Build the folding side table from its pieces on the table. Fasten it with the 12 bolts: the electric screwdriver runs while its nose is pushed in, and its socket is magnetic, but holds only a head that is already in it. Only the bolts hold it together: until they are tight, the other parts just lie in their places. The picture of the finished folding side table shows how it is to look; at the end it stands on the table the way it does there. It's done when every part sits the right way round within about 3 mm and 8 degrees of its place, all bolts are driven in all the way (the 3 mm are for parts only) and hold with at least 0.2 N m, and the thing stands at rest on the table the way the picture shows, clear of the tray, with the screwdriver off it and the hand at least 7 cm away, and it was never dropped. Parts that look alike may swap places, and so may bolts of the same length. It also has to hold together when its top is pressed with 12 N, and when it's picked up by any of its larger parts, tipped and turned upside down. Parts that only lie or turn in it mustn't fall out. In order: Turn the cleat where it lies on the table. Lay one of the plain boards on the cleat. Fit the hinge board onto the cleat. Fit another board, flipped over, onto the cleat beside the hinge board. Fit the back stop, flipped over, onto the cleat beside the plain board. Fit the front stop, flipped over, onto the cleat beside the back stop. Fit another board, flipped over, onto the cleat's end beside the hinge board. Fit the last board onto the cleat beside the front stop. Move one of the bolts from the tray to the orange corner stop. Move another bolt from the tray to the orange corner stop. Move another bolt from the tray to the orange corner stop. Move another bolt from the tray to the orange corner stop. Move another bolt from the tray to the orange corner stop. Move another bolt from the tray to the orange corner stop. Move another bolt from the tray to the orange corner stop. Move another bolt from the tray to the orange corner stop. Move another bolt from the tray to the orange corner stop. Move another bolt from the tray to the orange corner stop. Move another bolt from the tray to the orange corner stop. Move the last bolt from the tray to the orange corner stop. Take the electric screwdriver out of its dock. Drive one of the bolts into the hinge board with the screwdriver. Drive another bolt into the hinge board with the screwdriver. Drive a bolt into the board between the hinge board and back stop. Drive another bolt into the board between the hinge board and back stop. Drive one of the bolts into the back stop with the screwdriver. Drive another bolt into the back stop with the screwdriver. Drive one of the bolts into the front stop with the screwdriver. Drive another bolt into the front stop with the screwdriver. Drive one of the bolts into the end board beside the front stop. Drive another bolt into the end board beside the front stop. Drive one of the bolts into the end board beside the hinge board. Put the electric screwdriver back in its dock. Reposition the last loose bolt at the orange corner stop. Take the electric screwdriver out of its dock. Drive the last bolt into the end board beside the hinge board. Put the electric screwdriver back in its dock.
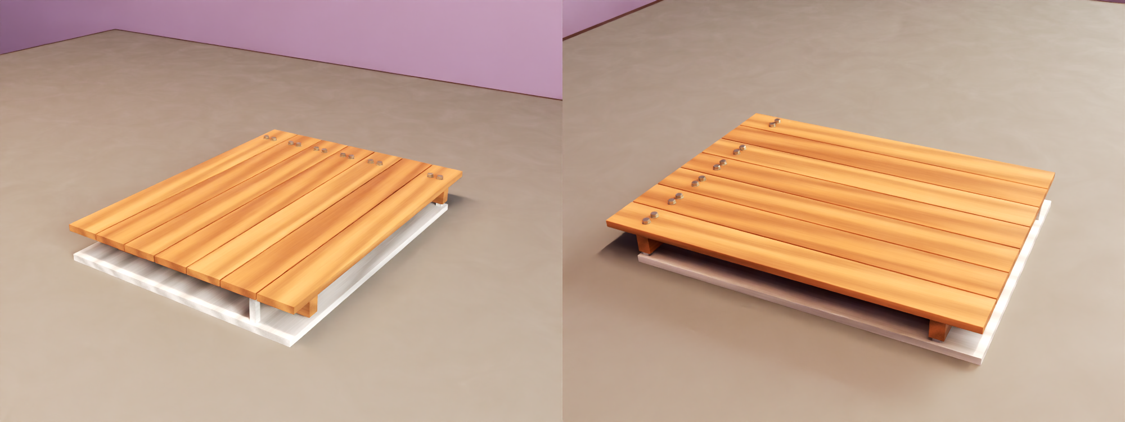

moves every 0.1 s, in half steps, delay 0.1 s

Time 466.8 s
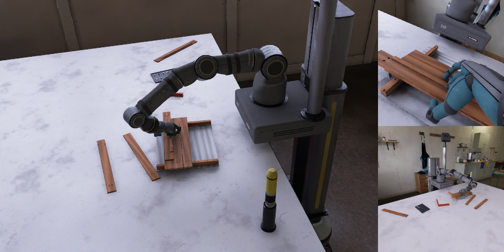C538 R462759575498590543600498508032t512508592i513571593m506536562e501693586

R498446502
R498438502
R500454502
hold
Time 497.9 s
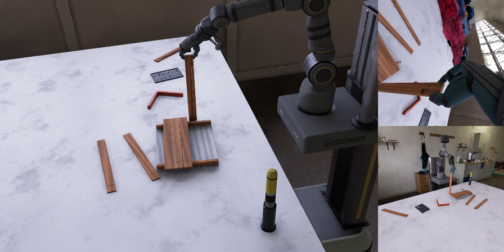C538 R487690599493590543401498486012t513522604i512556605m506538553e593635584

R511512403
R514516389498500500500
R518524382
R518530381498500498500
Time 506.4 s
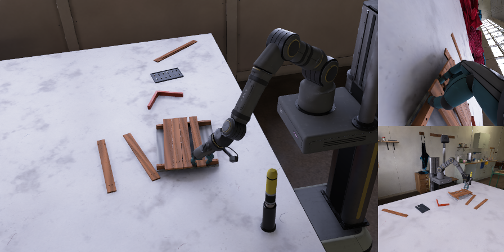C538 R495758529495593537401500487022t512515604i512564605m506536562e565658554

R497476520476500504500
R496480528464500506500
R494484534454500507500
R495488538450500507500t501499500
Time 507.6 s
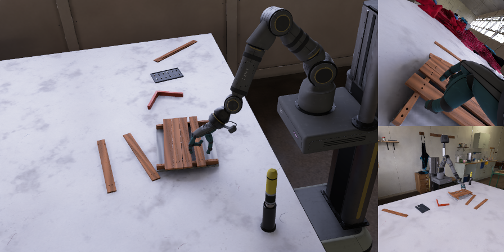C538 R493755540487597480401485492032t513508604i512571605m506536562e563650581

R486516499
R480508499e481518515
R478504498
R476500500
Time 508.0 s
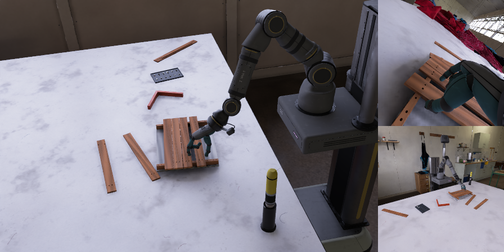C538 R491757540486597478402484493032t513508604i512571605m506536562e559653585

R478500500e489512511
R484498499
R490498501
hold
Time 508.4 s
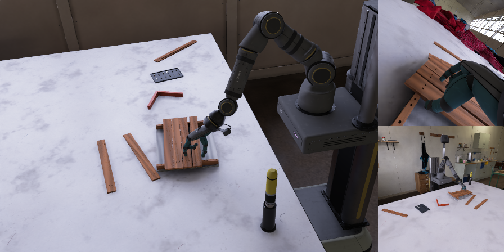C538 R488757540486597478402484493033t513508604i512571605m506536562e557655586

R496498502
hold
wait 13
R504498500e499502508
R508498501
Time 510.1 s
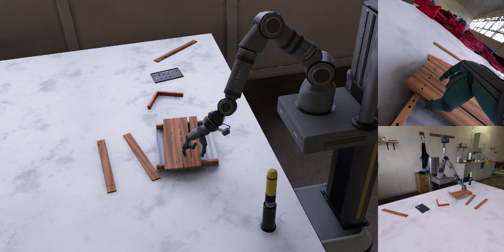C538 R488757540486597478402484493033t513508604i512571605m506536562e557655587

R511494515504500500500e505496520
R508490534508502499500
R504488562516502501500e518484525
R500492586524504502500
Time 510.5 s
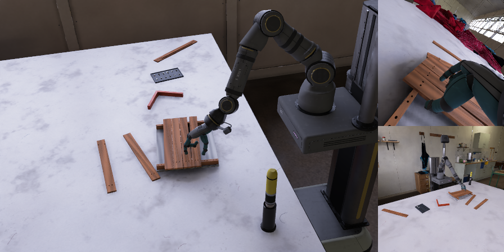C538 R489756544485597482402484493033t513508604i512571605m506536562e559654590

R497496608530504502500
R494500619534506502500
R494500621536506502500
R494500621536506504500
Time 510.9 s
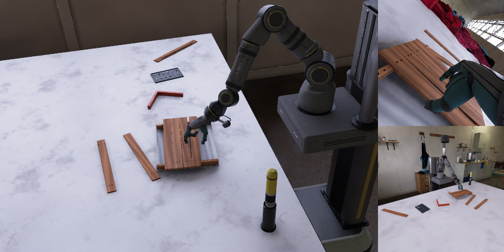C538 R488756561484599498402484493033t513508604i512571605m506536562e562651592

R496498621536506504500
R496496623536506504500
R496498623536506502500
R494500623536506502500e504498502
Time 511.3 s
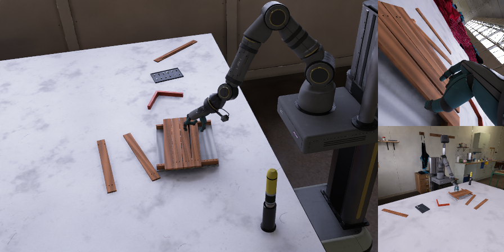C538 R488756578483597515402484492033t513508604i512571605m506536562e563650593

R494504613534506502500
R491508601530506502500
R491510573522504502500
R487512543
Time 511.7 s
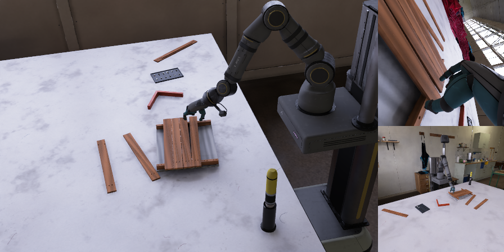C538 R487756597483592534402484493033t513508604i512571605m506536562e563651594

R483510517
R480506503
R482502499
R486500499
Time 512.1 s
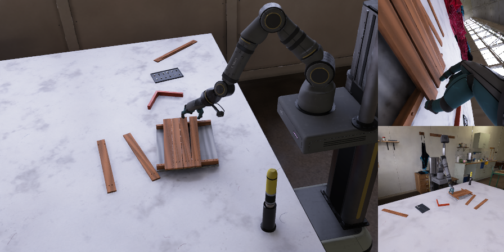C538 R484758600482591536402484492033t513508604i512571605m506536562e561652594

R490502499
hold
hold
hold
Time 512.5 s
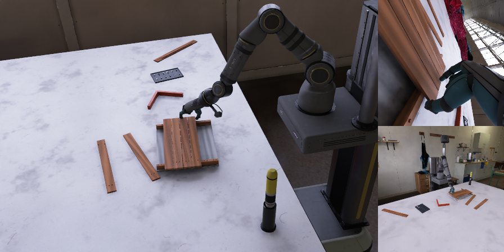C538 R483758599482591536402484493033t513508604i512571605m506536562e560653594

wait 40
R502498500
hold
R504494502
R506486502
R506476502
R504466500
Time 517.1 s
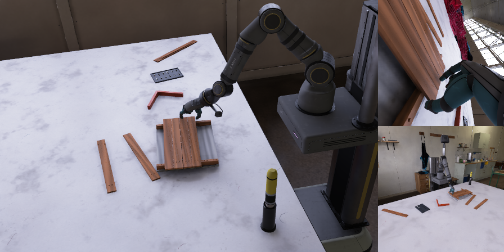C538 R483757599482591536402484493033t513508604i512571605m506536562e561652594

R502464500
R500468500
R500476500
hold
